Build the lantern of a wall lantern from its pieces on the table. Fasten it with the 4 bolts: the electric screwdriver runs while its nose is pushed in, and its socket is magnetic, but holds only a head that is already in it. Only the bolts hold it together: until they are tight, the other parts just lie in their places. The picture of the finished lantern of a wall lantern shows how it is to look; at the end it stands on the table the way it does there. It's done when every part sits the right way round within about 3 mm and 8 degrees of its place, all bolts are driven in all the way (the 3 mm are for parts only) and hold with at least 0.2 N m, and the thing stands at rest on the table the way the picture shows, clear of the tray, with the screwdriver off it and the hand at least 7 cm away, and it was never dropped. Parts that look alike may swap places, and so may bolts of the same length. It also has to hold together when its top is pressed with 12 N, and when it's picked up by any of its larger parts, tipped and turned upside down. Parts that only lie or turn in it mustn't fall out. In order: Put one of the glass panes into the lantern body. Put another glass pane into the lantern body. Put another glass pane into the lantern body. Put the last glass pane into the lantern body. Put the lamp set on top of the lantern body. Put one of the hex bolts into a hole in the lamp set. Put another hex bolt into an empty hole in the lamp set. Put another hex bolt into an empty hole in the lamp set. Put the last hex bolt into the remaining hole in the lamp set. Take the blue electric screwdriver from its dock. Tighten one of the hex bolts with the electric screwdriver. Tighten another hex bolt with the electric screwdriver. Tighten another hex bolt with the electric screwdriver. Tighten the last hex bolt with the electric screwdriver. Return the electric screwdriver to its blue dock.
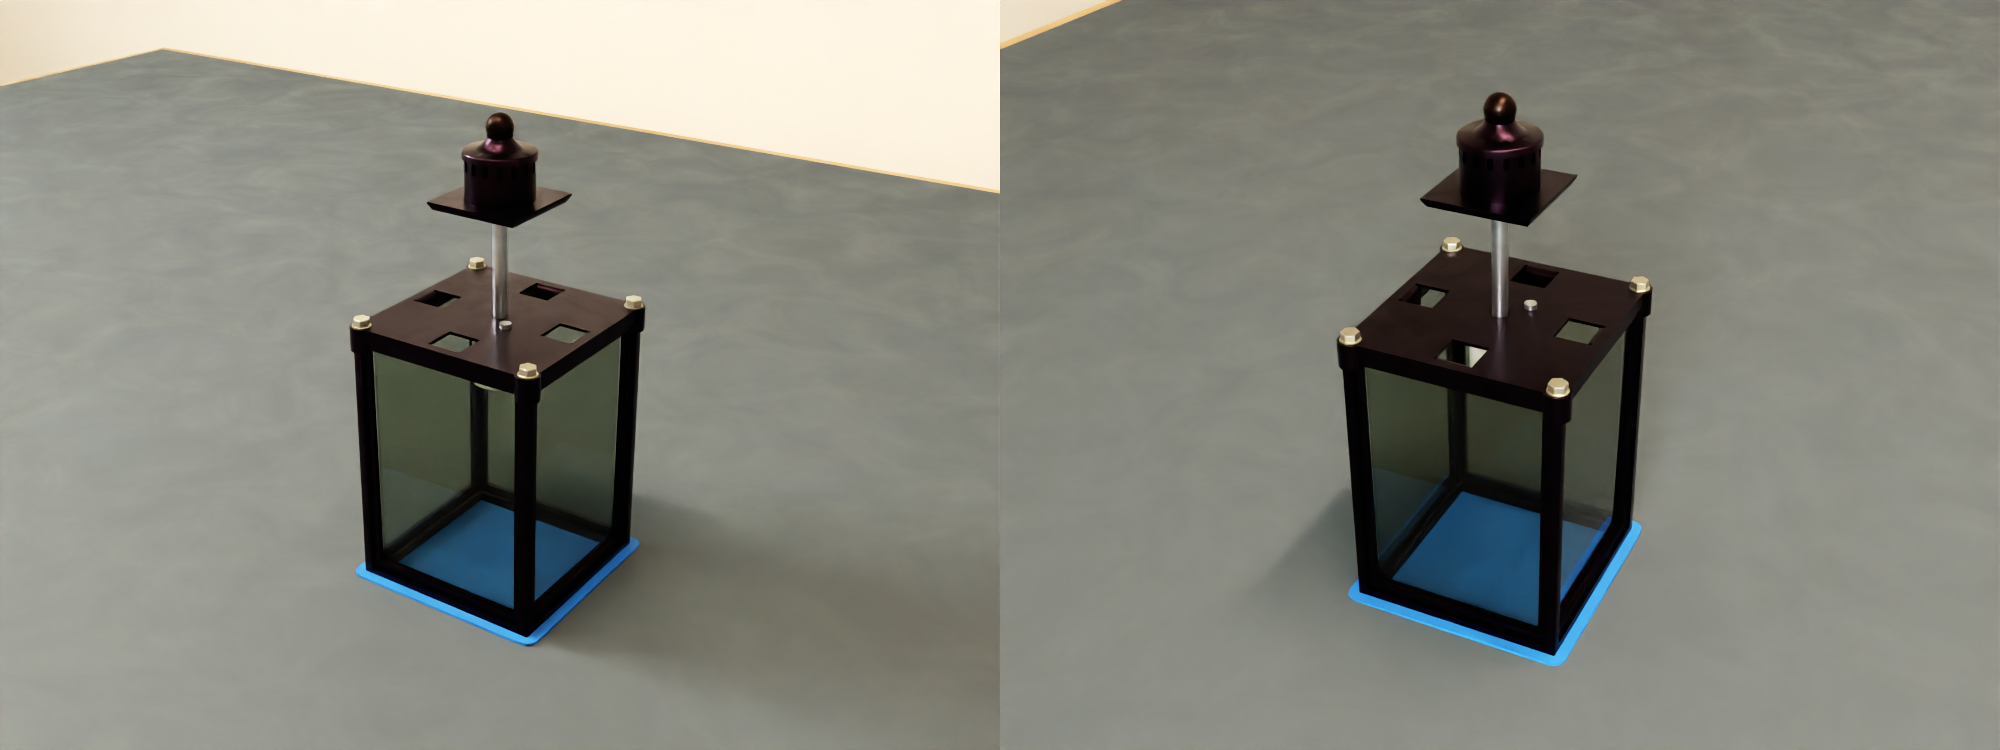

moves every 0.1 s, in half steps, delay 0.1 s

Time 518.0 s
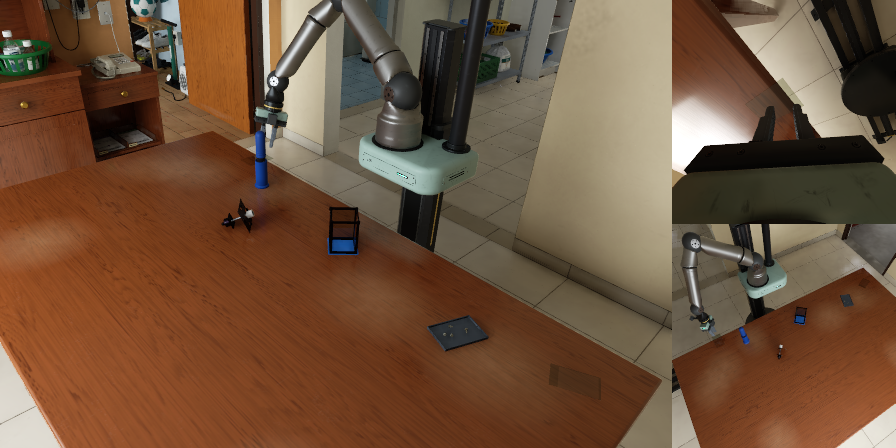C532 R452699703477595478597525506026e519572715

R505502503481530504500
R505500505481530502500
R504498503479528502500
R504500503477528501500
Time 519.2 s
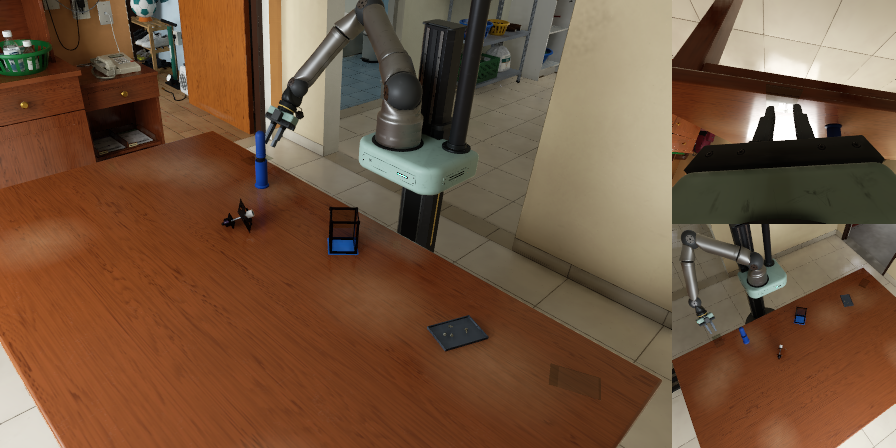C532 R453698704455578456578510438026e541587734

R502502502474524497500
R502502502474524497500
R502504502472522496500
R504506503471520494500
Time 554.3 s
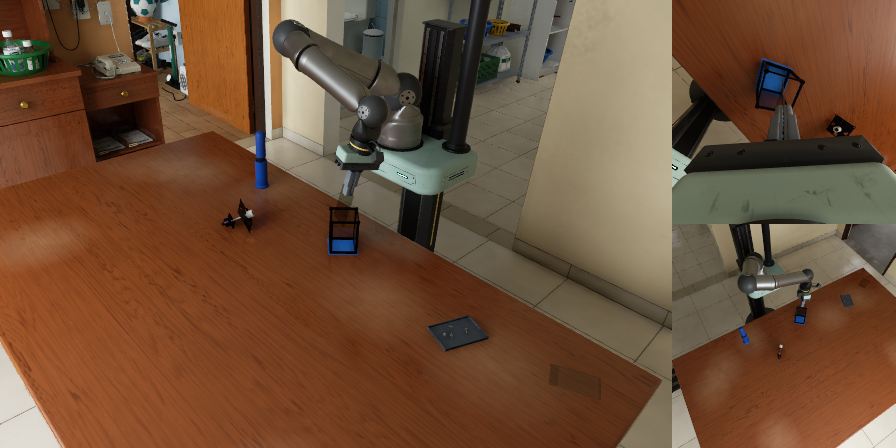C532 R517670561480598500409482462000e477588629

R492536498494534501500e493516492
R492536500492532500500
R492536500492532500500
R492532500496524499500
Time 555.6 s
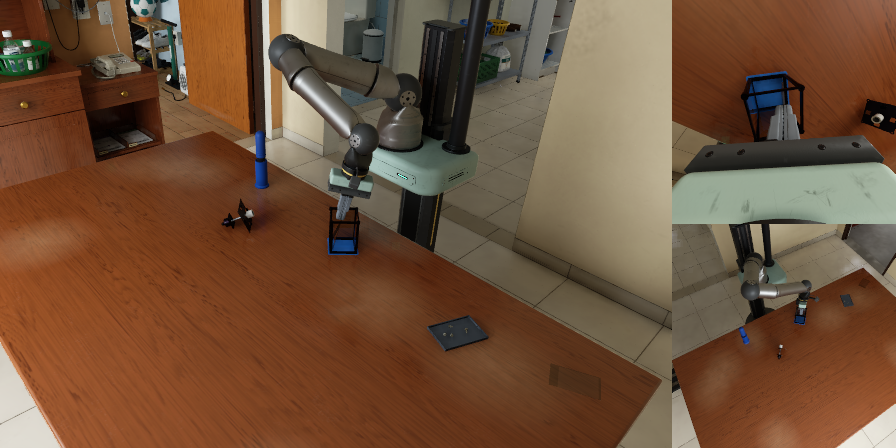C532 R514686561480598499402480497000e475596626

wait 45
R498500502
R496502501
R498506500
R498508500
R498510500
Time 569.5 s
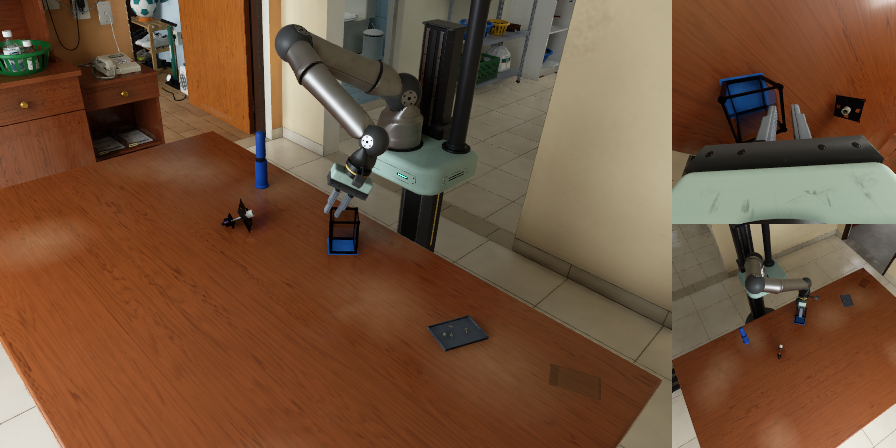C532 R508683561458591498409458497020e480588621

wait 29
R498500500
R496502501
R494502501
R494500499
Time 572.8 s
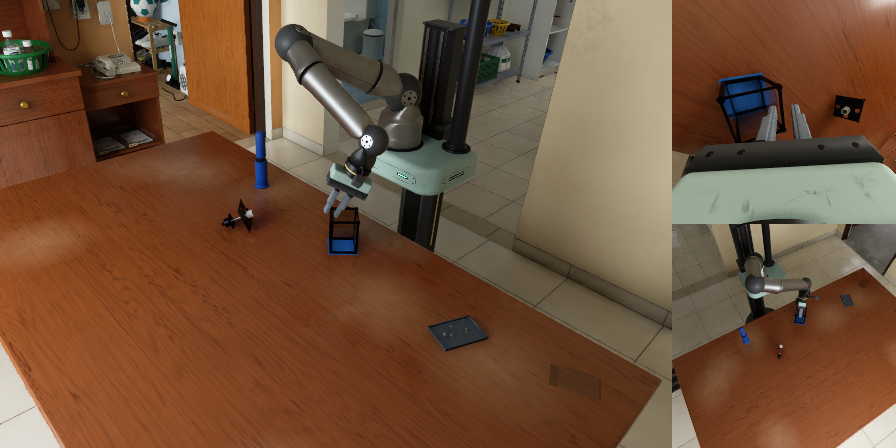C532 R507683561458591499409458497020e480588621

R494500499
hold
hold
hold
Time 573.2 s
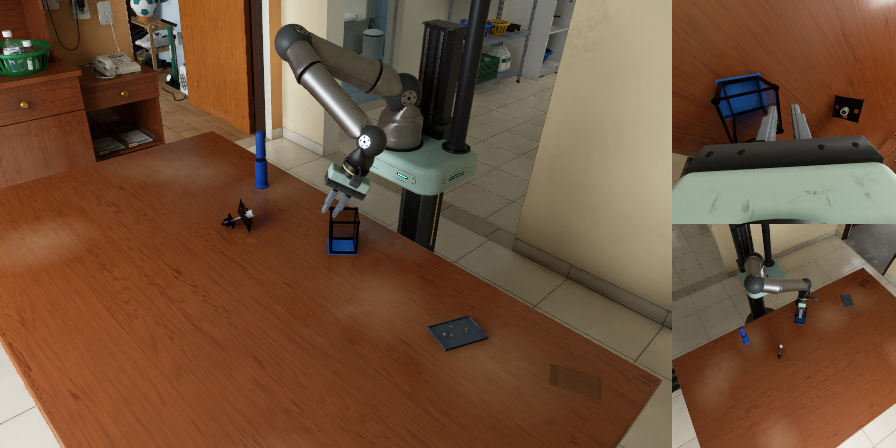C532 R506683561458591498409458497020e480588622

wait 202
R504496501
R510490500
R510478500e503492505
R508468500
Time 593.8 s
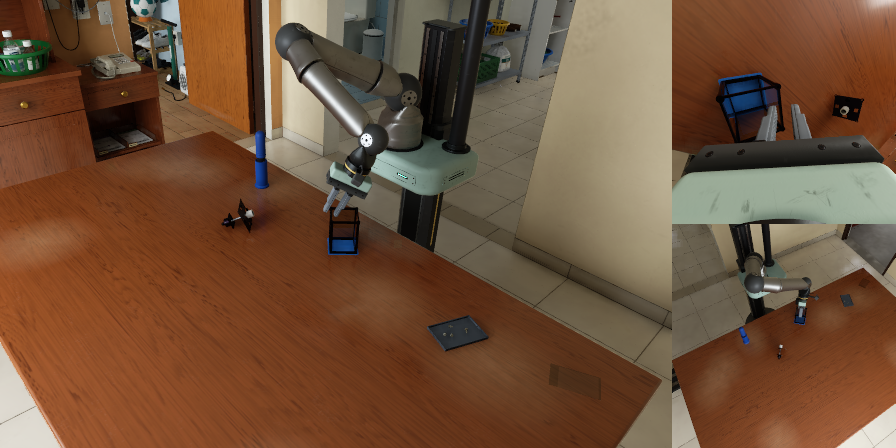C532 R508680561458591498409458497020e480587622

R506468499
R504476499
hold
R500498500
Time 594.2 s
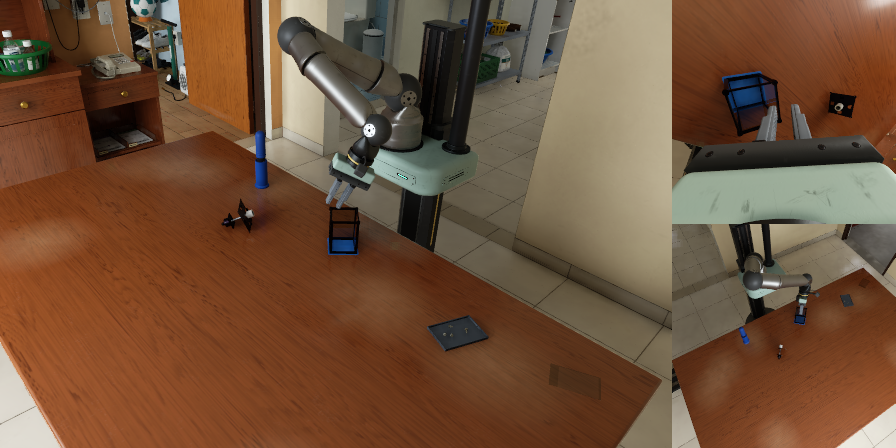C532 R509675561458591498409458497020e482583623

hold
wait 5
B500505500
B500516500
B500530500
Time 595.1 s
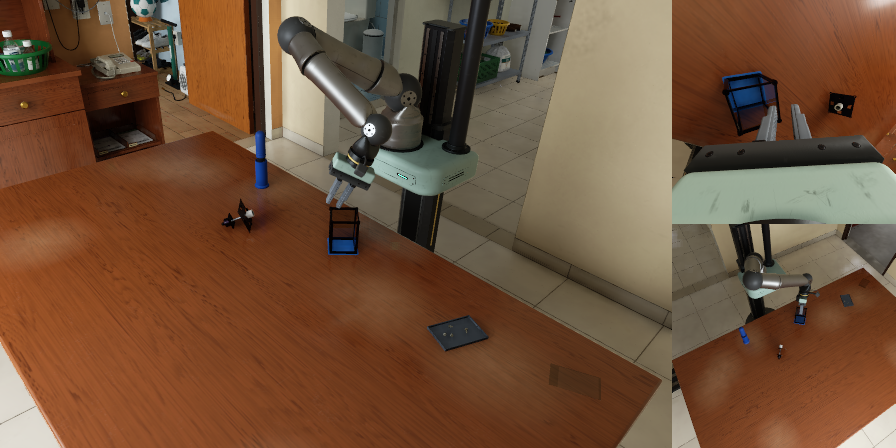C532 R509675560459591498409458497020e484583621

R502500498 B499542500
B499551500
B500557501
B499559501
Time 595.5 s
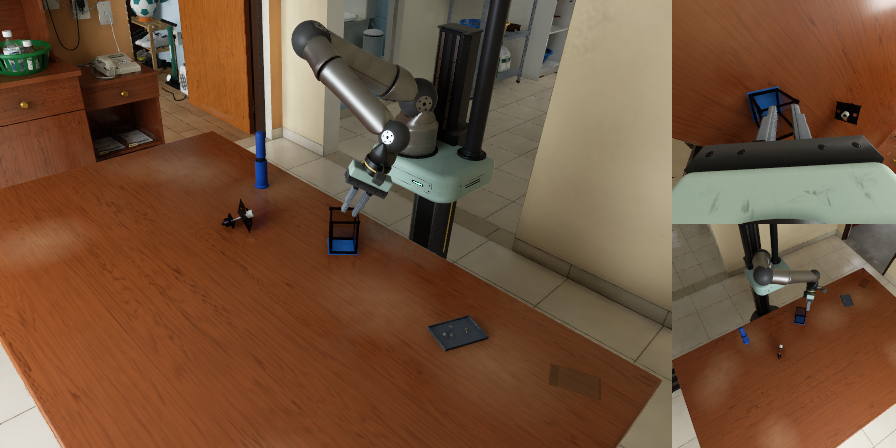C532 R525675543458591498409458497020e498583605

B499558500
B500553500
B500545500
B499534500
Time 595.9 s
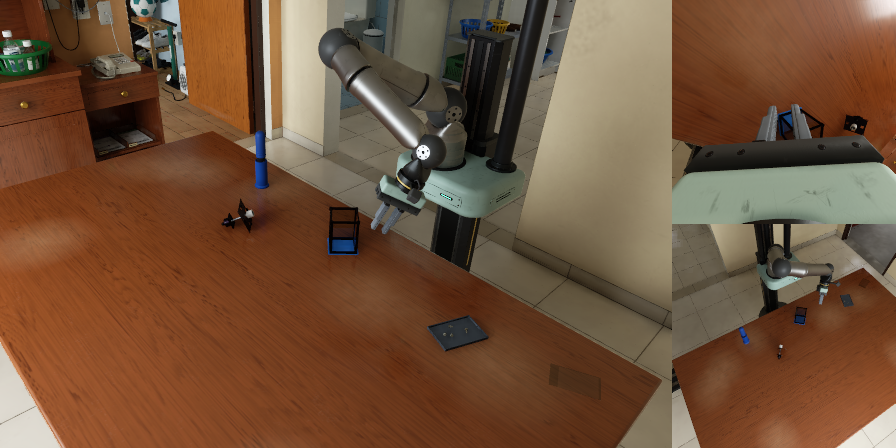C532 R540675527458591499409458497020e514583588

B499521500
hold
hold
hold
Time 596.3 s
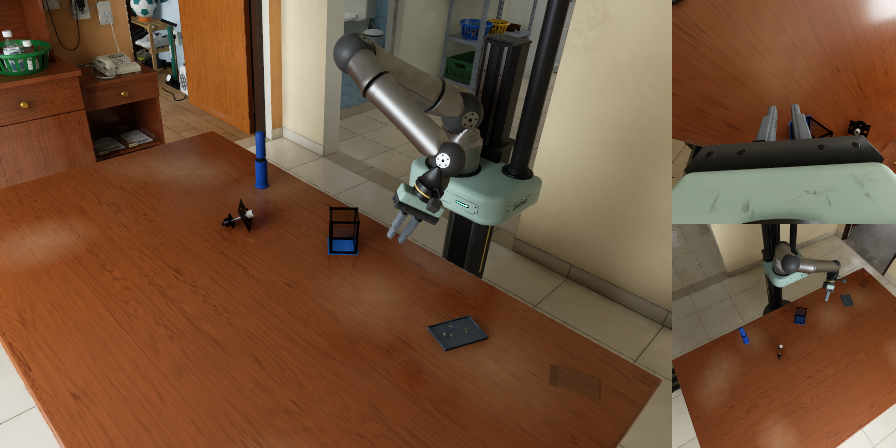C532 R545675521458591499409458497020e518583584

hold
hold
hold
hold
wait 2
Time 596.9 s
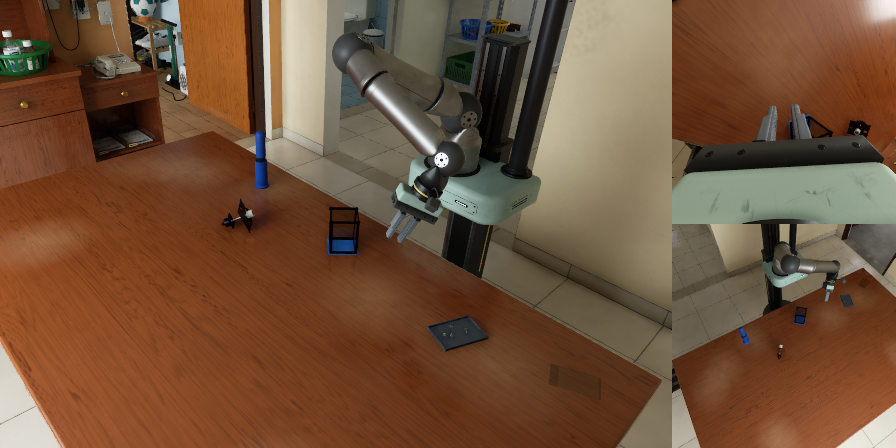C532 R545675522458591498409458497020e518583584

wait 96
R507502495502494498540
R520504484507484497540
R530504474511474496540
R537504469513470495540
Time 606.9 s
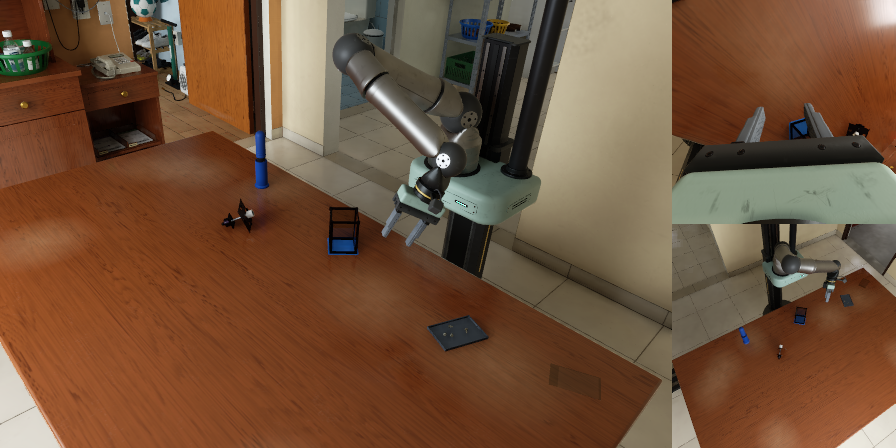C532 R549676518460592498409461484078e519584580

R540506467513468495532e509518457
R540506464513466495500
R538506463513466495500
R540508464513468495500e513520458
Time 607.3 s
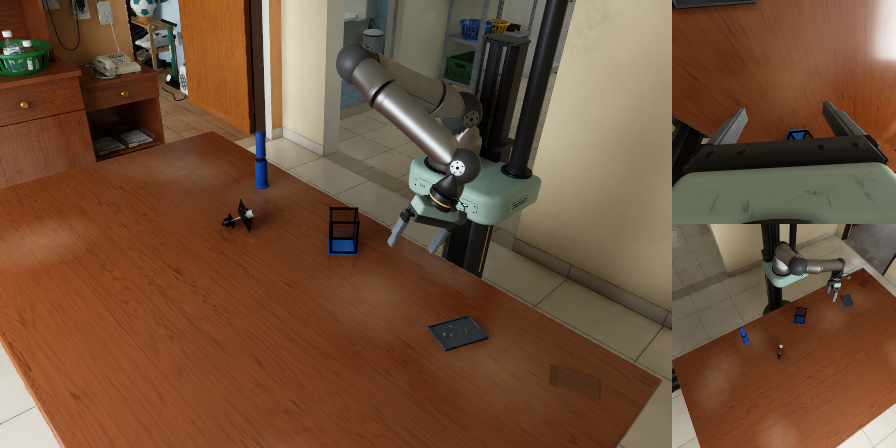C532 R558677510465593499415467458110e522588570

R540508464513468495500
R540508465511466494500
R540506465511466494500e514520462
R538506463511468494500
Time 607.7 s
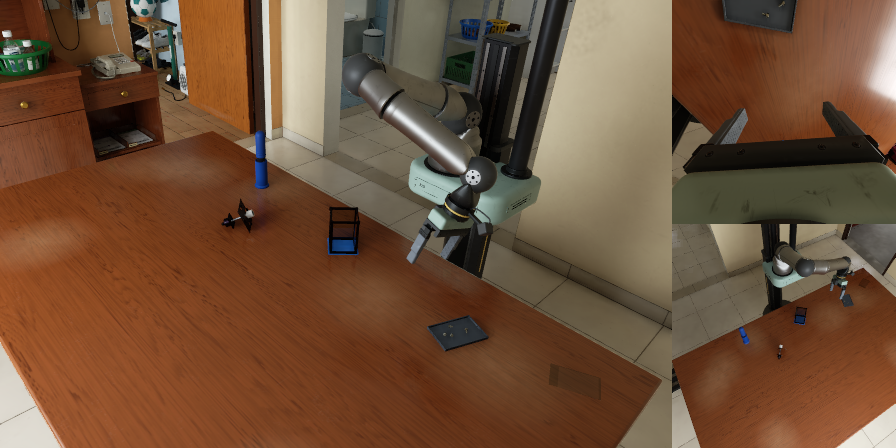C532 R566679502469595499428476435110e525592561

R541508462509468494500
R543508462509466494500
R543508462509466494500e520524461
R545506462509466496500
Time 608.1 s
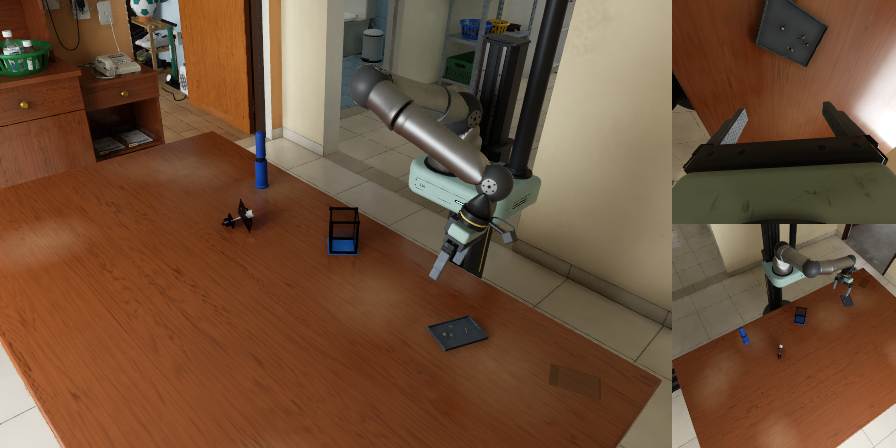C532 R575680494473596500444484419110e530597552

R545506462509466496500
R543506462509466494500e524524464
R541508462508466493500
R543510462508464493500
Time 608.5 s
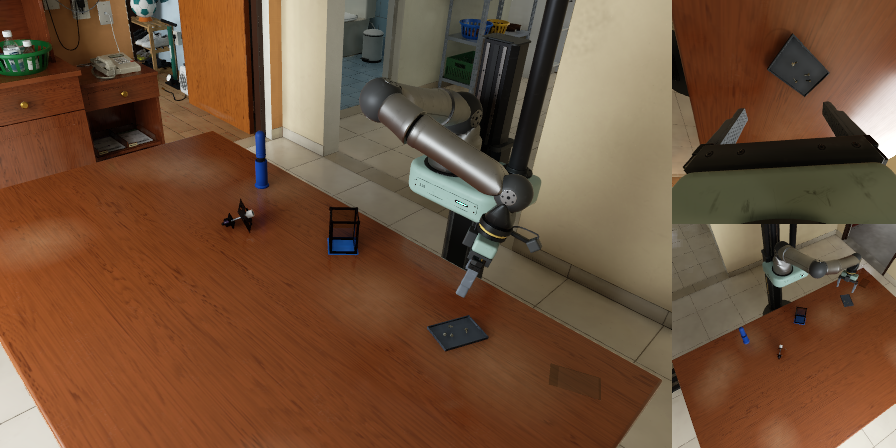C532 R585682484477597500470493405110e536601544

R543510462507464495500
R540510464507466495500e529526467
R540510464507466495500
R543512462506466493500
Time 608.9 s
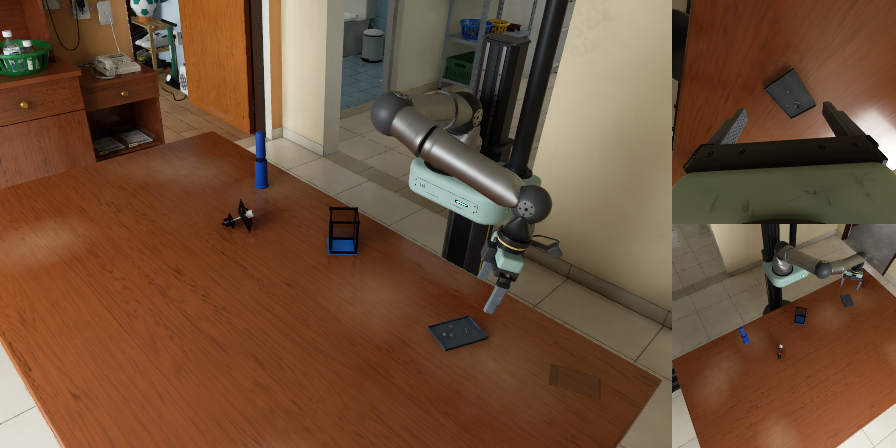C532 R595684476481598501497500400110e542607536

R545512462506466493500
R543510462505464495500
R543512462505464495500
R541514462505466495500e536530473
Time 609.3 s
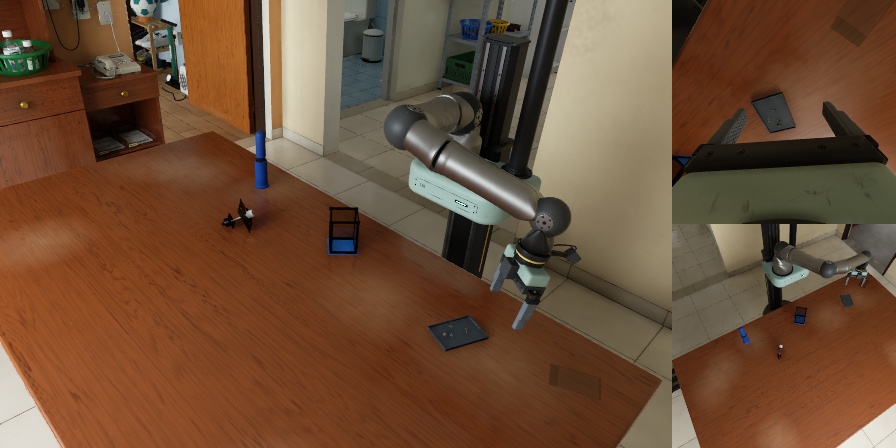C532 R605687467486599501524504403110e551611530

R540514464503466495500
R540514464503464495500
R540514464503464495500
R541516462503466495500
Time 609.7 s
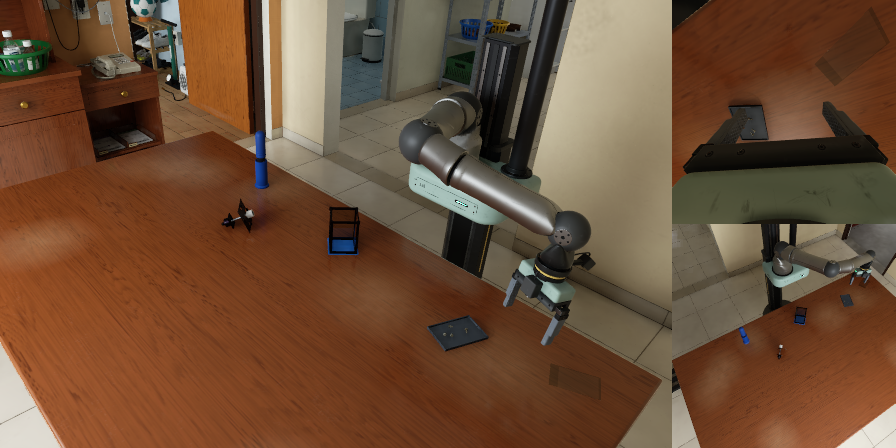C532 R614690459490599501550506413110e559617525

R542514464503466495500
R542514464501464494500
R542514464501464494500
R542516466501466494500
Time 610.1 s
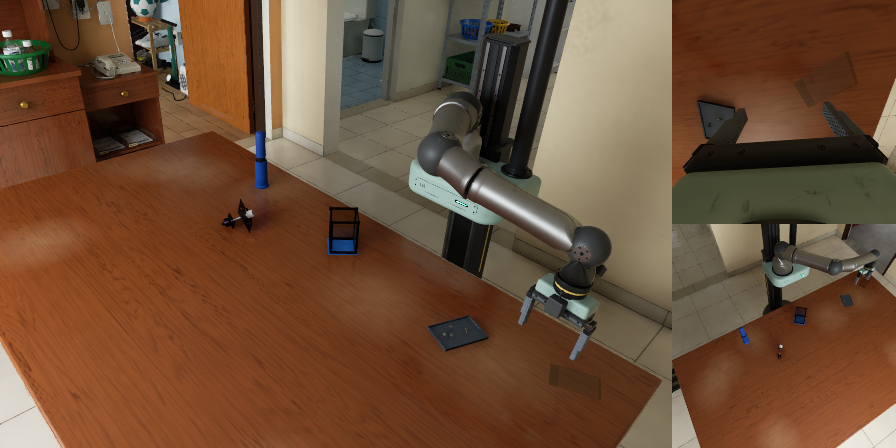C532 R624693450494600501571505430110e570622520

R542518466501466494500
R538518465501464494500
R535516469501466494500
R530516474499470496500
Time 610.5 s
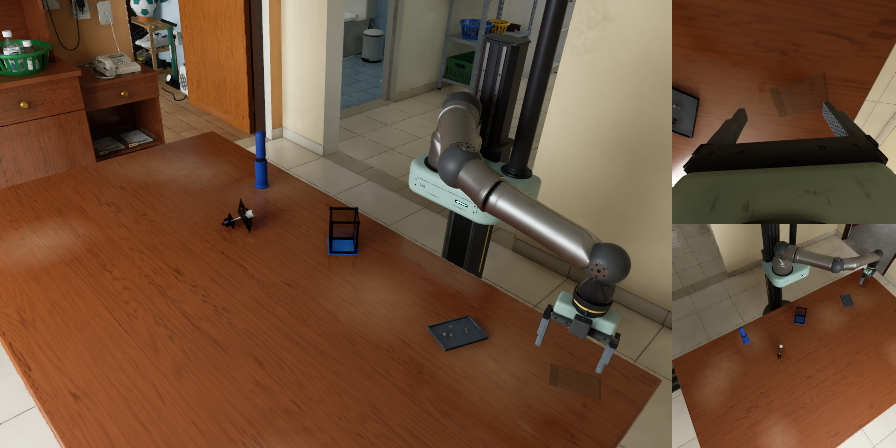C532 R632697443498600502588503452110e582627517

R521514480499478496500
R510506490
hold
hold
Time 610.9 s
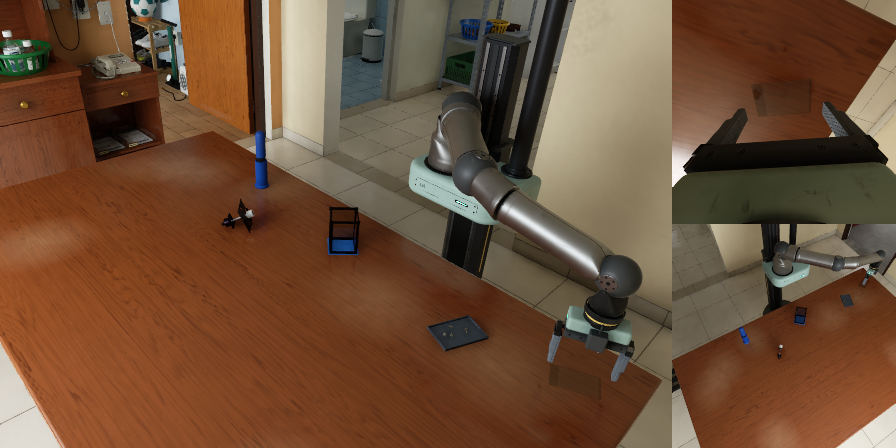C532 R635699440500600501592501461110e586629516

hold
hold
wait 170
R498510500
R495528503
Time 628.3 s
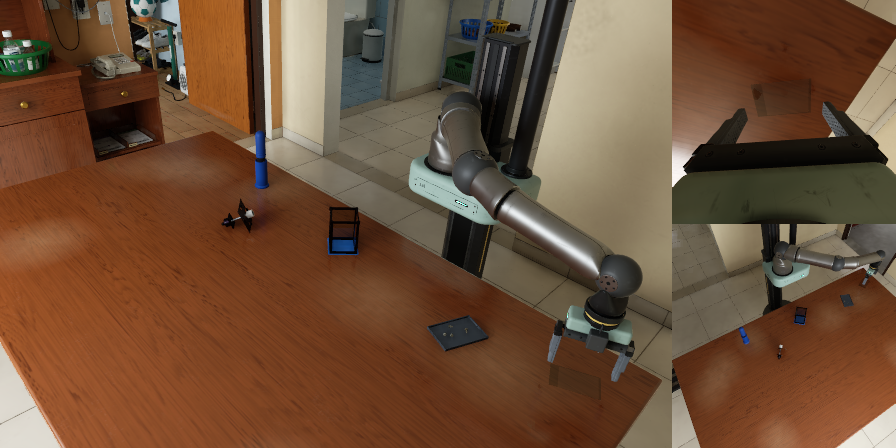C532 R635701441500600501592501460110e586629516

R497536504500498502500
R500534502
R502528502
R500522500
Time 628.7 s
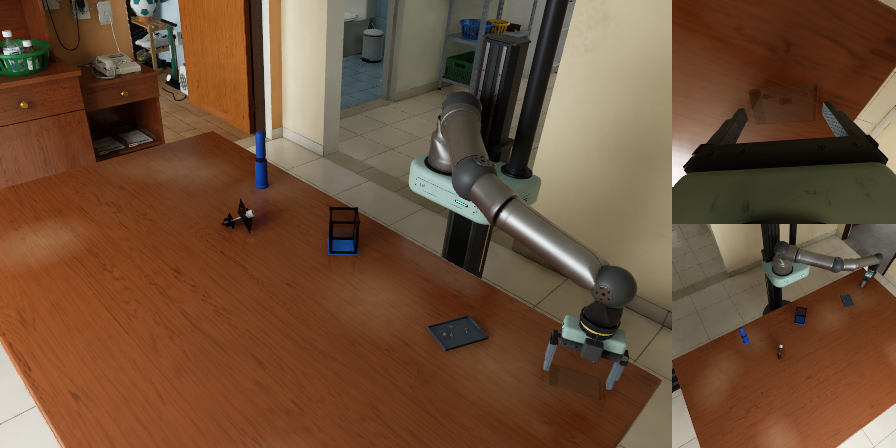C532 R635708441499600501592501461110e586633517

R500514498
R500512498
R500508500
R500506500500500500496
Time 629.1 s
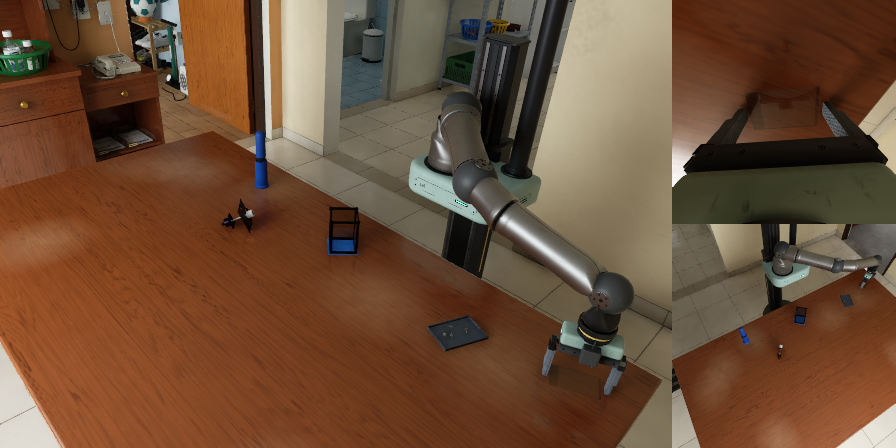C532 R635709441499600501592501461110e587634517

R500506500500508500500e500510500
R500506500500522500500
R498506500502532500500
R502506502500536500500
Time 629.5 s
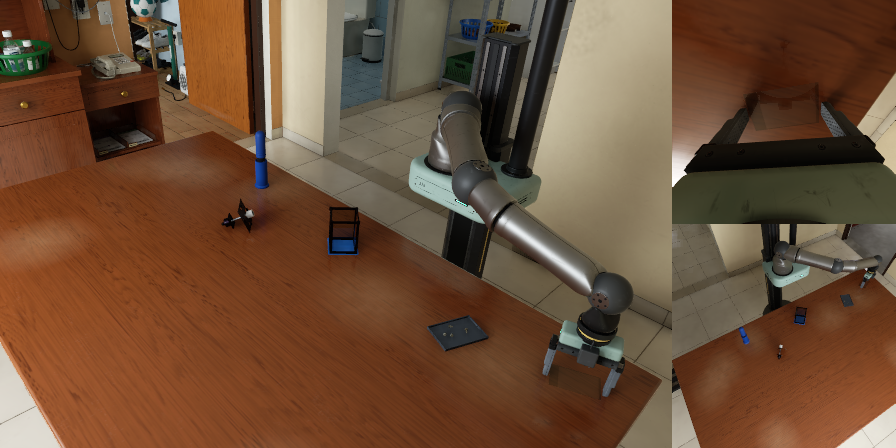C532 R635709441500600501584501446106e587635517

R498506498500538502500
R500506500500540500500
R498506498500540500500
R498506500502538500500
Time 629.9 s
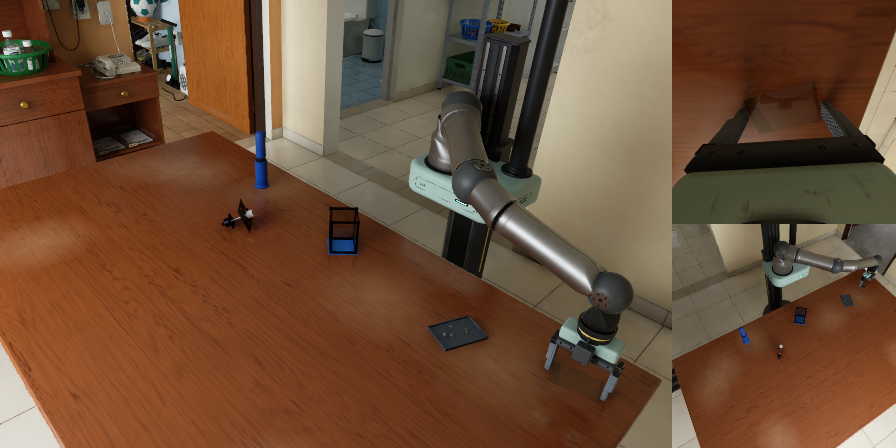C532 R635709441500600501565501424106e587635517

R502506500500538500500
R496506499500540502500
R500506500500538502500
R498506500500538500500
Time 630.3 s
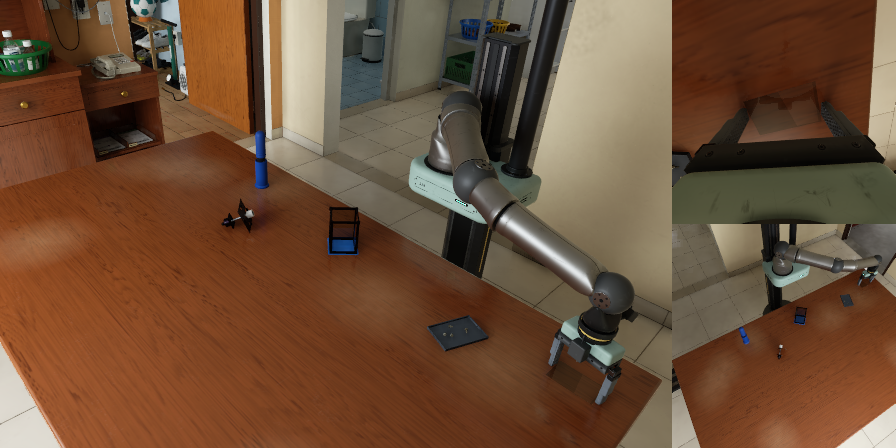C532 R635709441500600501542501409106e587634517

R496506497500540500500
R500506500500540500500
R500506500500540500500
R500506500500538500500
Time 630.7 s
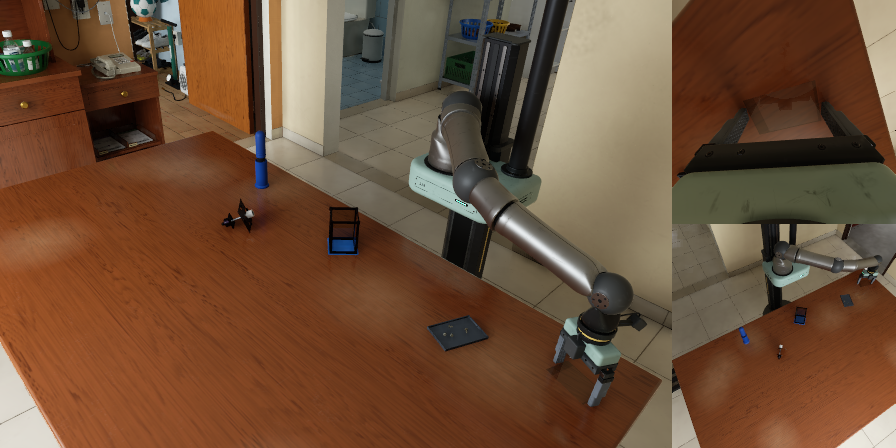C532 R634709441501600501514501401106e587634517

R504506501500538500500
R500504500500540500500
R500506500500538500500
R502506500500534500500
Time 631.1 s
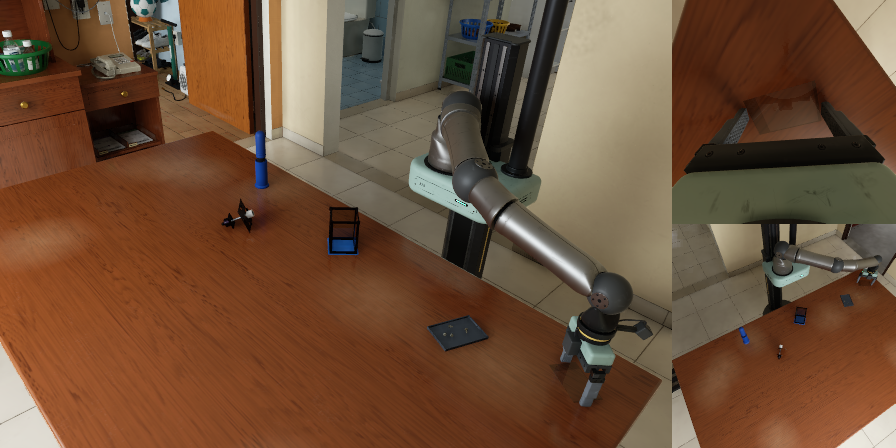C532 R633709441501600501487501401106e587633517

R500506500500524500500
Re502510500
hold
hold
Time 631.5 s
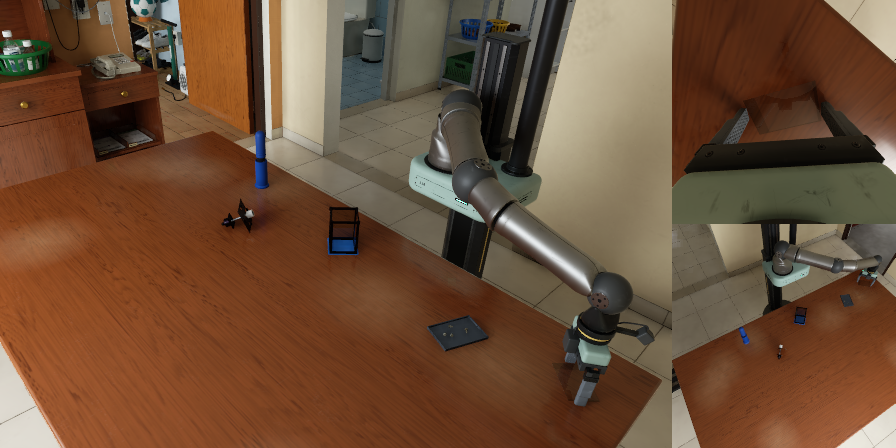C532 R634709441501600501479501402106e587634517

hold
hold
hold
hold
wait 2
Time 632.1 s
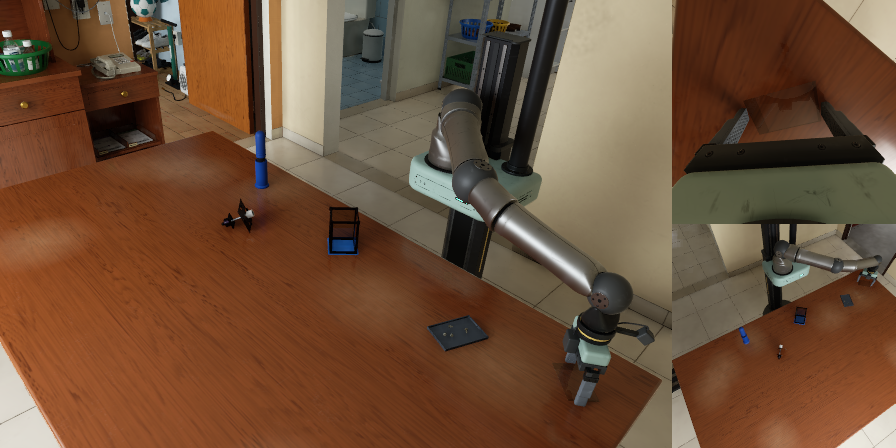C532 R634709441501600501479501402106e587634517

hold
hold
hold
hold
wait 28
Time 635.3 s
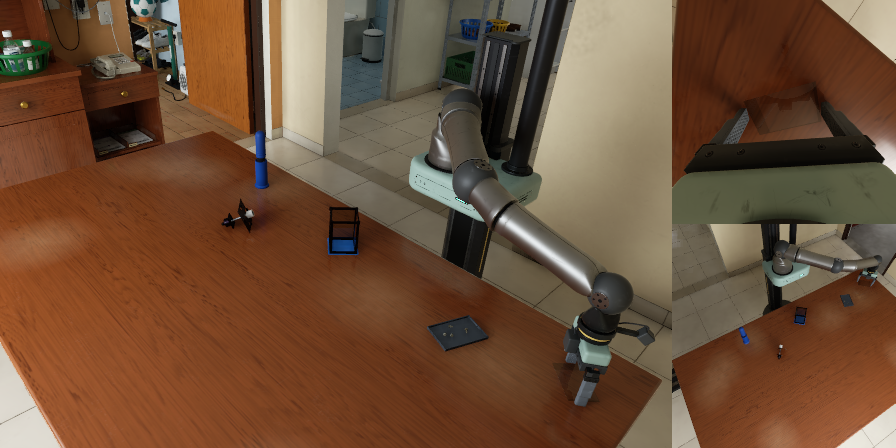C532 R634709441501600501479501402106e587634517

hold
hold
hold
hold
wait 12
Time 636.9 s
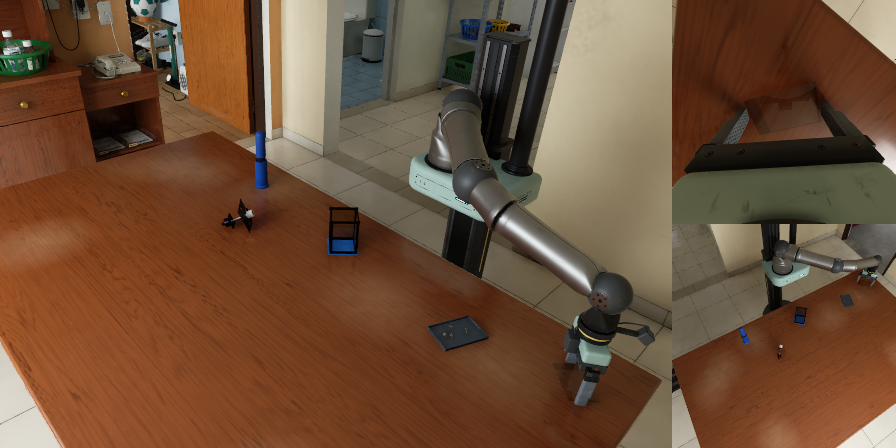C532 R634709441501600501479501402106e587634517

R500506500500494500500
R500506500500486500500
R498504500500478500500
R498504500500474500500
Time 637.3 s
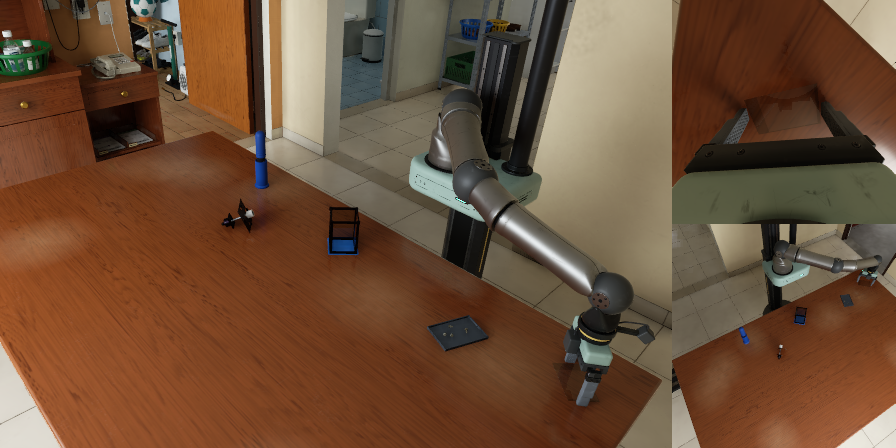C532 R634709441501600501487501401106e587634517

R496504499500478500500
R498504500500488500493
hold
hold
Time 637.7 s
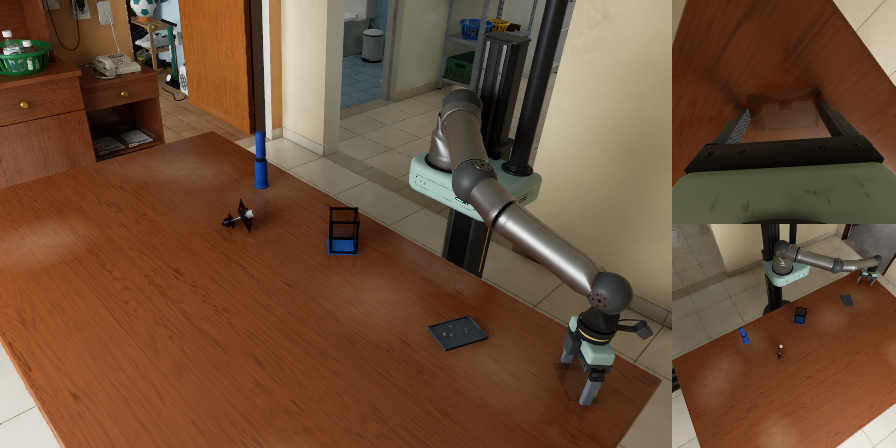C532 R634709441501600501497501400100e586634517

R498504500500498502497
R498504500500500500500
R501504506502510500500
R501504513502524500496
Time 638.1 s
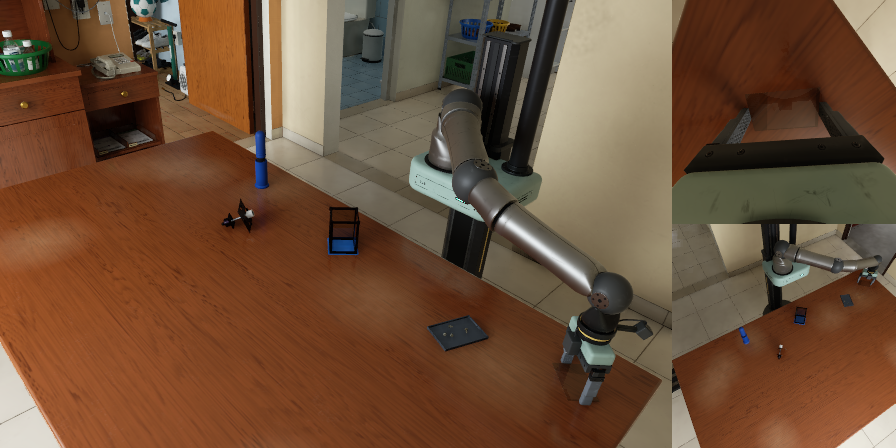C532 R634709442501600501491501400099e586634517

R502504519502532500509
R502504521502536500500
R506504522502538498500
R510504522502538498500
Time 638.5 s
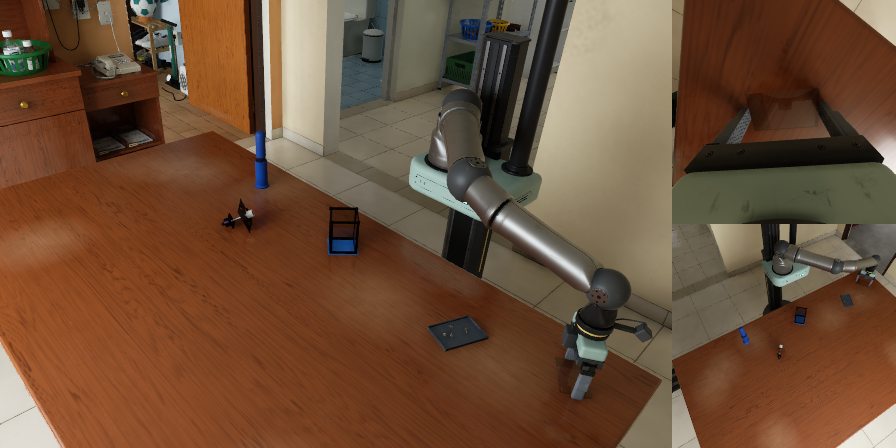C532 R634709446501600501468501405100e582633517

R512504523502536500500
R511506525502534500500
R515504526502532498500
R517506524502530498500
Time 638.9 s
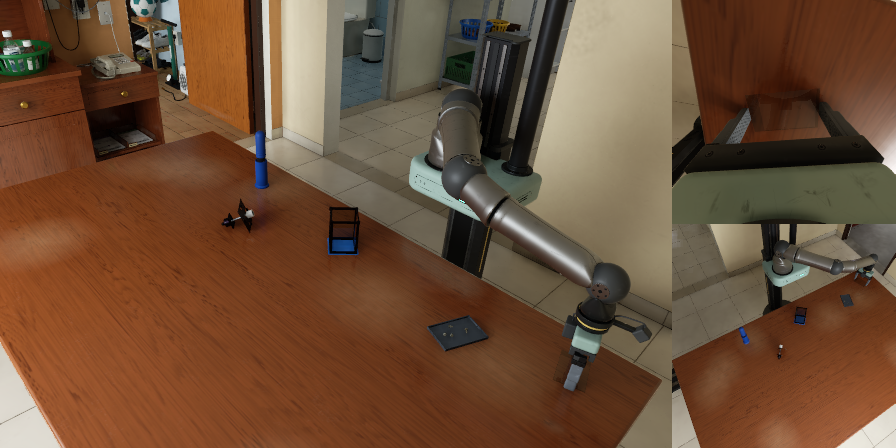C532 R636709451501600500445501417100e580631518

R521506525502526498500
R521506527502522500500e496506501
R523506525502518498500
R524506521500514498500
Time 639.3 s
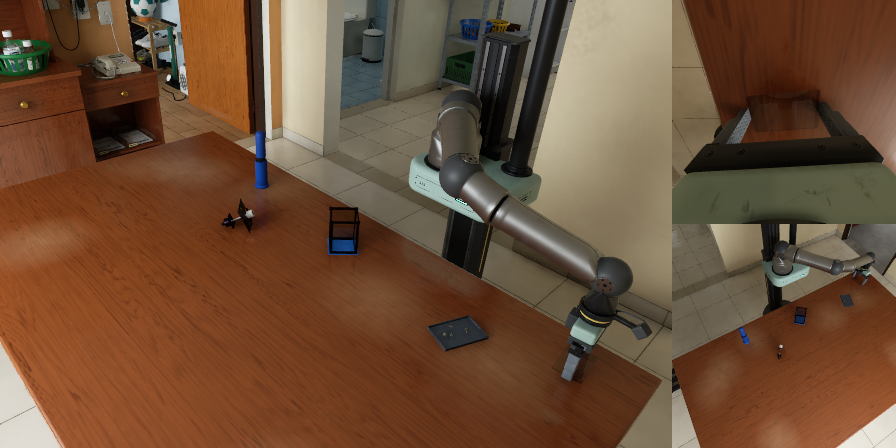C532 R640709455502600501431502428100e579632518

R525506526500510500500
R527506526505508497500
R526504524
R527506526500500500514
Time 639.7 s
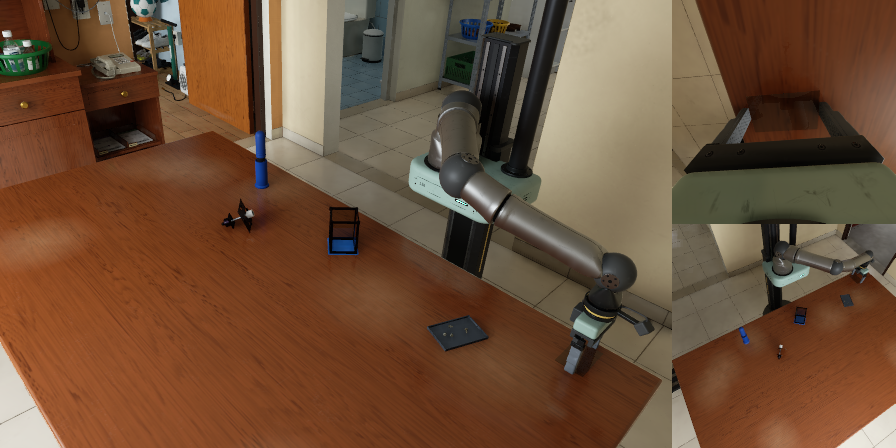C532 R645709460501600500426501432099e579631518

R526506522
R521506519
R528504524
R528504522
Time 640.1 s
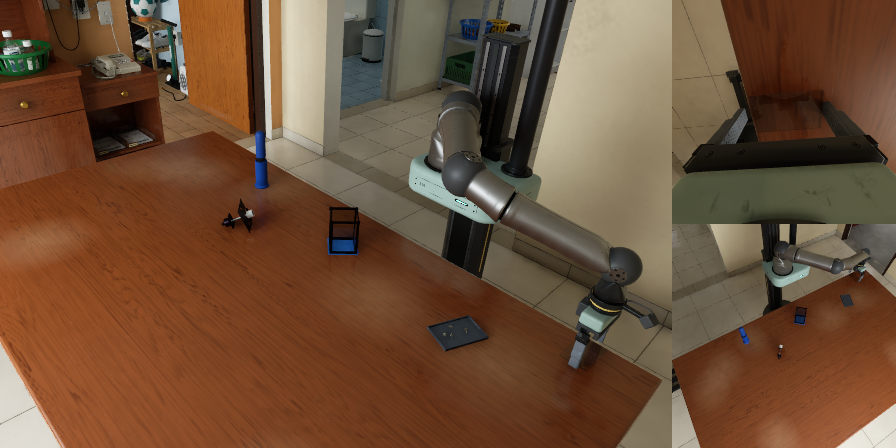C532 R650709464501600499426500432110e581630517

R525504517
R525504519e506510499
R518492514
R509478508
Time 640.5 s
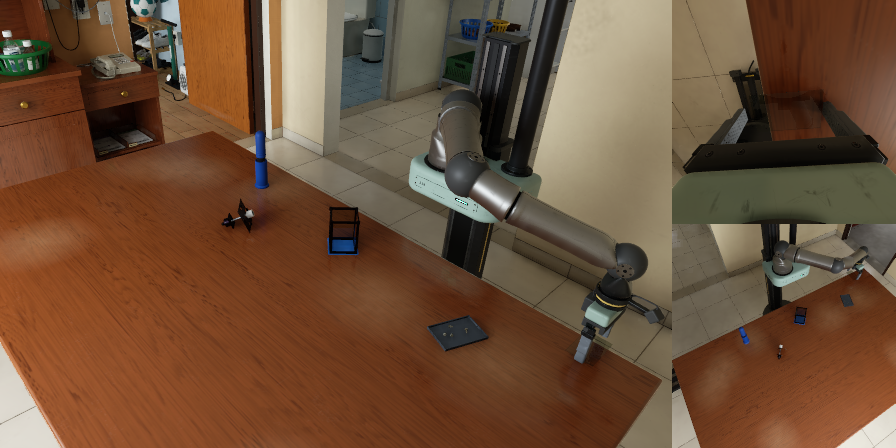C532 R654709468501600500427501432110e582630517

R500464500
R498454500
R500458500
R498470500
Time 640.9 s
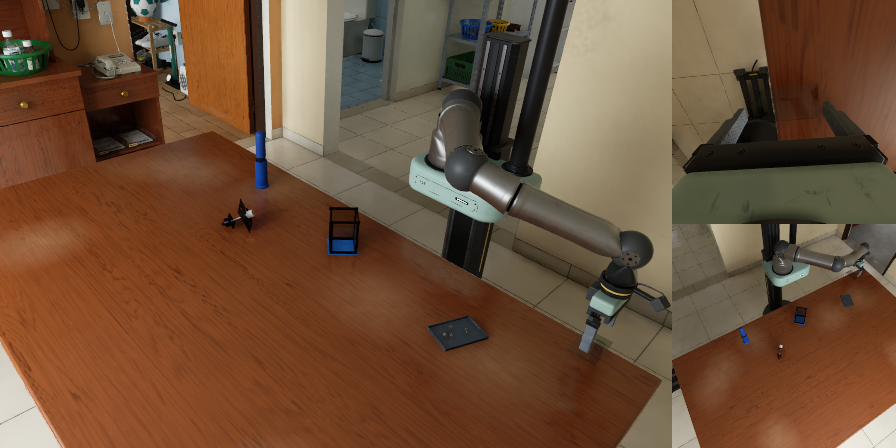C532 R654699468502600501427502432110e581625517

R498482498
hold
hold
hold
hold
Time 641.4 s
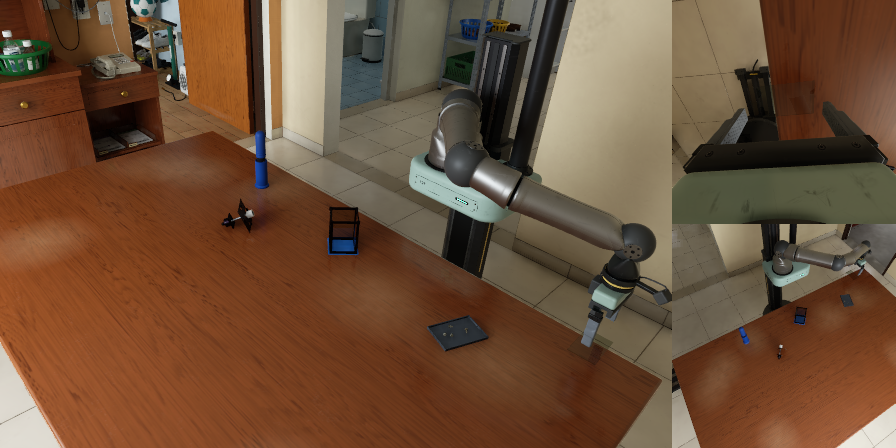C532 R654698468502600501427502432110e581624517

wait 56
R502500502500500502460
R507502508492500509460
R515504515485498515460e519486498
R522502523479498520460
